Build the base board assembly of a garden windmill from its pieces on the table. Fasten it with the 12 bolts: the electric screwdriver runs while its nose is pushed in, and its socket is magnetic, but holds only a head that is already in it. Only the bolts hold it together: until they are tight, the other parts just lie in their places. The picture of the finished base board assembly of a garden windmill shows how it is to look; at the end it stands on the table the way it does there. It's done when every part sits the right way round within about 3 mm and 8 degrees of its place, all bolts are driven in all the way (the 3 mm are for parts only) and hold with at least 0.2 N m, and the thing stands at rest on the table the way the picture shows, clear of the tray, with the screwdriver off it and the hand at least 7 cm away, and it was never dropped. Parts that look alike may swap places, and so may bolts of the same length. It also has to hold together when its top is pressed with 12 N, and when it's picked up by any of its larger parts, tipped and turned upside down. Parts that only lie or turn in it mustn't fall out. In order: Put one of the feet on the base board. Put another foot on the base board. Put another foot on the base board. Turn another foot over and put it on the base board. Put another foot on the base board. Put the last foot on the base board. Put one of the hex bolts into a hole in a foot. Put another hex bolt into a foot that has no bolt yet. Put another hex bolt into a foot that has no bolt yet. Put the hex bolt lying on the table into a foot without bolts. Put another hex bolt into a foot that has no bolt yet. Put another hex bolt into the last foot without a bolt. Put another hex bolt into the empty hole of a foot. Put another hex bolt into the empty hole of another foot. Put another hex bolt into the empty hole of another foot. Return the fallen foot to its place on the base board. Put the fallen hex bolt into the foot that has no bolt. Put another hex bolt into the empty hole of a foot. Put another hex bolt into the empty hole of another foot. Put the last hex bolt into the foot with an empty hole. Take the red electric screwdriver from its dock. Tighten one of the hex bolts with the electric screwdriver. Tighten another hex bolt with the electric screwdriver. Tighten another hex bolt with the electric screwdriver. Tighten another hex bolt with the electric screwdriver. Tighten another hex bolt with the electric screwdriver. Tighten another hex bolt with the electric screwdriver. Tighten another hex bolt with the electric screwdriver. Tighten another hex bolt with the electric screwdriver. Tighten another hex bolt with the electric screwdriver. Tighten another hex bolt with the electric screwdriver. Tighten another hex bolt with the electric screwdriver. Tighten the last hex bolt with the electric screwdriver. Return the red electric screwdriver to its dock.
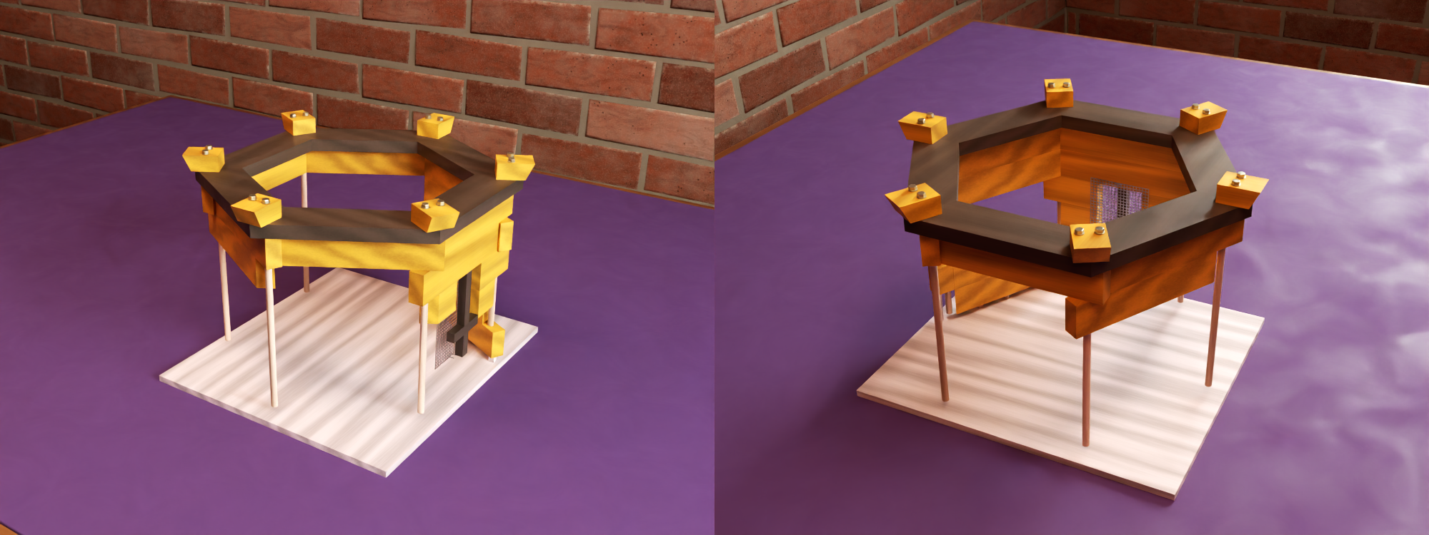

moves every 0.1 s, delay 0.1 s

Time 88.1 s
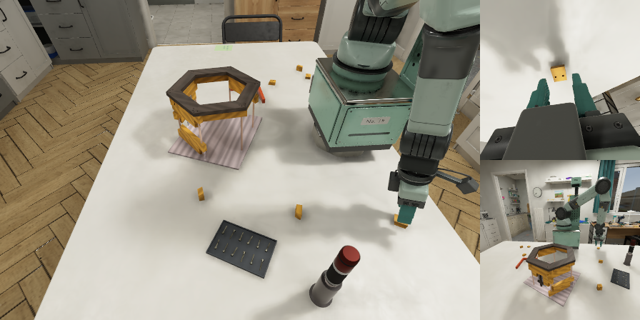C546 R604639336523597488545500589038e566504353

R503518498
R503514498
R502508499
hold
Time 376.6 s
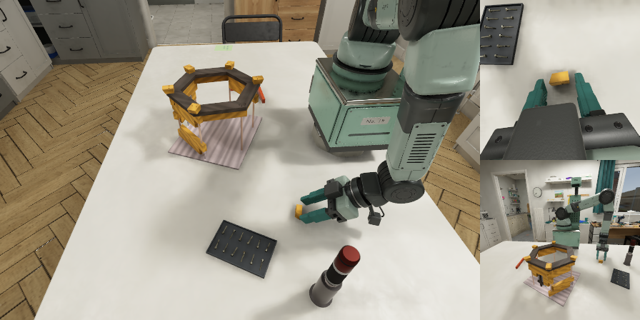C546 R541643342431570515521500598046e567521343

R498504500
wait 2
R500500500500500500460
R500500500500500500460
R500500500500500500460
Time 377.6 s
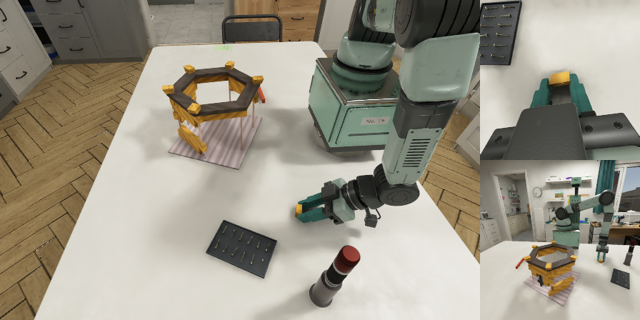C546 R540644342431570515521500598031e566523343

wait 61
R500499500
R499493500
R499486501500499499500
R499481503499498496500
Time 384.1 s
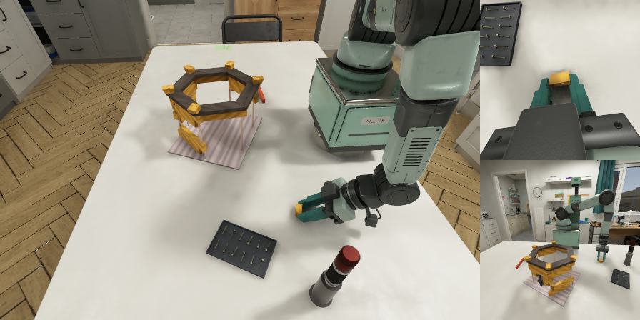C546 R540643342431570515521500598031e566522343

R498477505497497492500
R495476506496495488500
R494476508495493486500
R493475510495492485500
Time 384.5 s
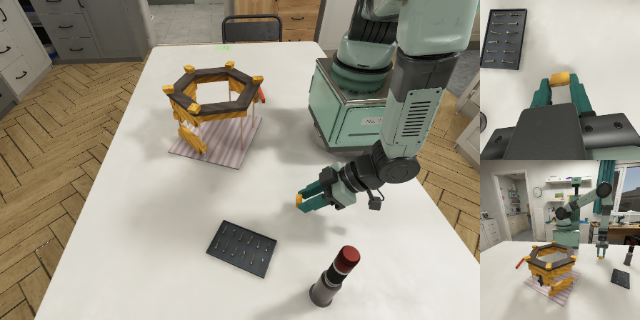C546 R539634344438578509516502599031e561508351

R491474511494491485500
R489474511494490485500
R487474511494490486500
R485473513494490487500
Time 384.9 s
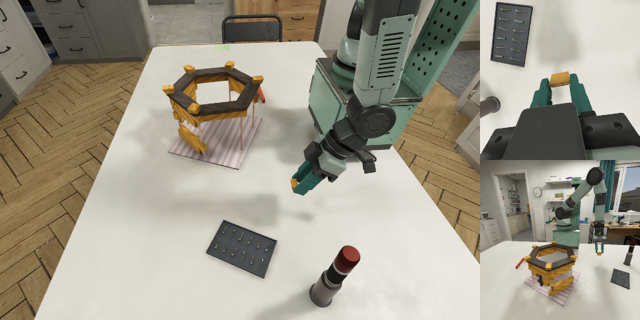C546 R535622348457590494503509600031e553490370

R484473515494489488500
R480471518494488488500
R476469520495487488500
R473469523496486490500
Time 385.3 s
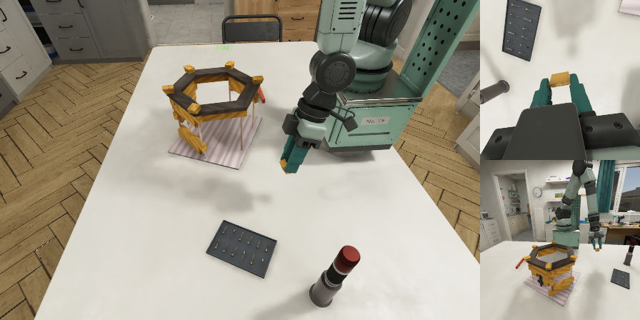C546 R527608356480595478487520597031e549475397

R473469525498486491500
R476471530502486491500
R479473534505486492500
R482476537508487492500
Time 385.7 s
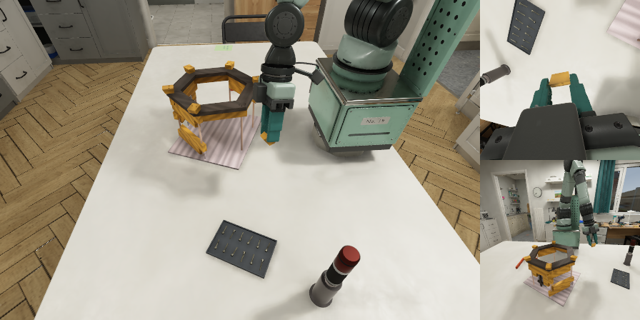C546 R517596366496596473472525593031e553470406

R484479536510488492500
R488483532512489491500
R492487528513490491500
R494491524513491491500
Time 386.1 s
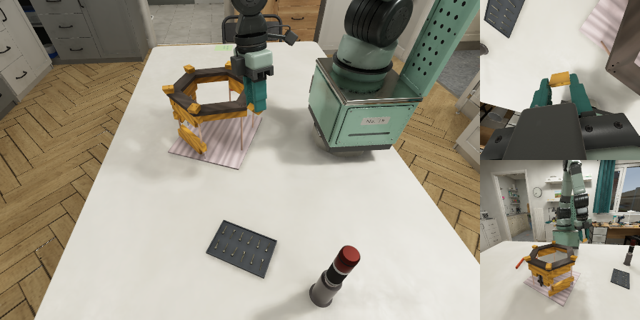C546 R510587382513598487457517589031e554469408

R494494521513491491500
R495496518513492490500
R495498516514493489500
R495501513513493489500
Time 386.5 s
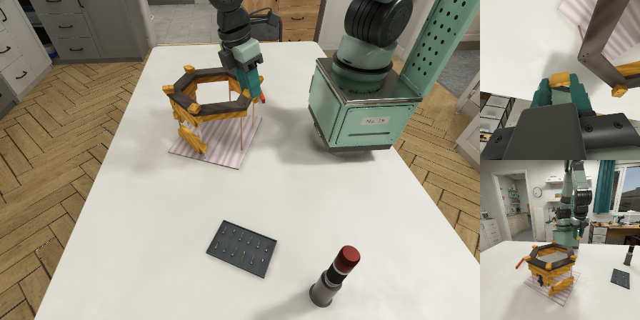C546 R508583392527596509447507585031e549472405

R494503512513493489500
R494505511512494489500
R495506509512494488500
R496508507512495488500
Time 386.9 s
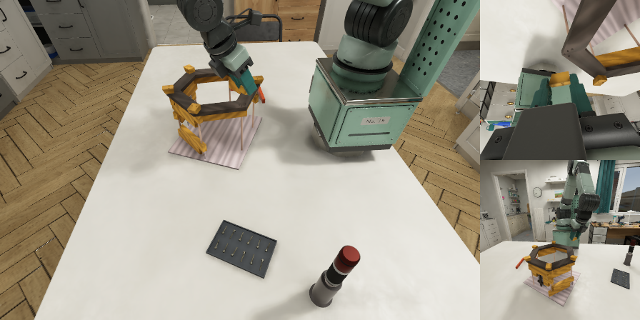C546 R505585398543585532439501579031e537483396

R497511505510496490500
R498515504507498493500
R498517503504499496500
R499515502
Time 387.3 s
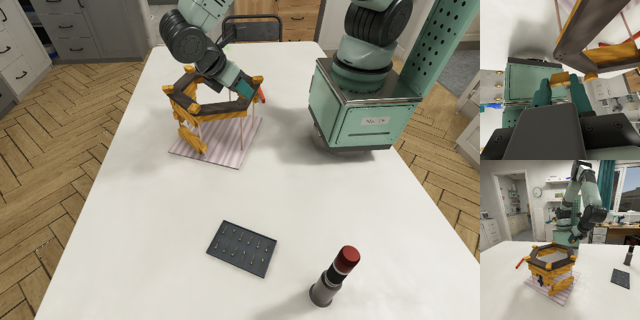C546 R504589400551574544435500576031e531490391

R500512501
R500507500
hold
hold
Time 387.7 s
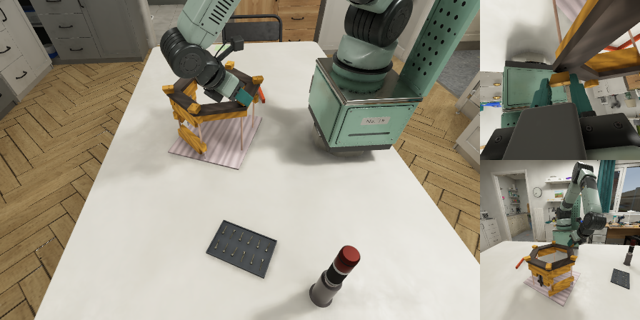C546 R504594401552572545435500576031e528494390

hold
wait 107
R500502500501499500500
R500503500
R500502500501500500500
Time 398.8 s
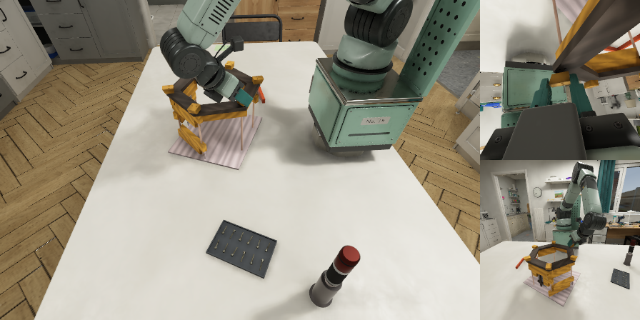C546 R503595400552572546434499575031e528494389

R501502500
R501502500
R500502500
R500502500
